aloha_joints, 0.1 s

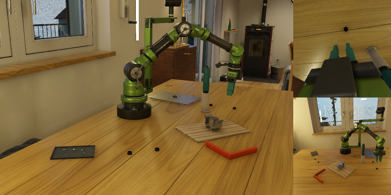R joints -43 46 -6 71 -12 79 10, 392 345 843, -9 4 -99, 3 -100 -4, 26. Camera 716 -1305 1244, -43 87 -26, 90 45 1
[-0.745, 0.799, -0.103, 1.234, -0.214, 1.374, 0.172, 0.28]

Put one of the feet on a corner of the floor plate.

[-0.734, 0.847, -0.119, 1.209, -0.236, 1.297, 0.154, 0.28]
